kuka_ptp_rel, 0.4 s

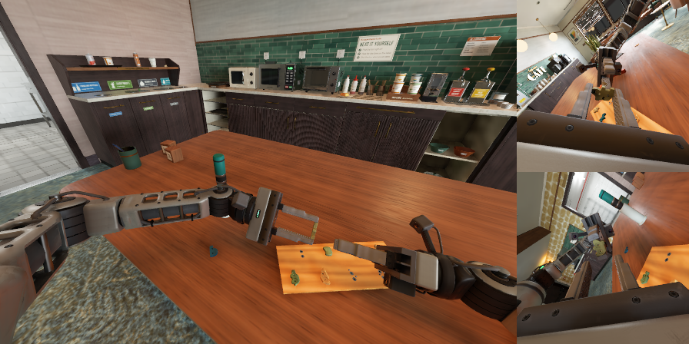R joints 46 53 -65 107 -23 40 -48, 395 -33 143, 0 100 0, 66 0 -75, 39. L joints 56 54 -72 109 -21 38 36, 401 32 157, 0 -100 -5, -64 4 -77, 34. Torso joints 305. Base. Head 22 31. Camera 124 33 443, 80 32 -51, 37 -93 0

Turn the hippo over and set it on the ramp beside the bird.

L: PTP_REL {A1 -1.38, A2 -3.47, A3 -0.79, A4 -1.21, A5 2.48, A6 -1.81, A7 2.68}
L: GRIP(23.7)
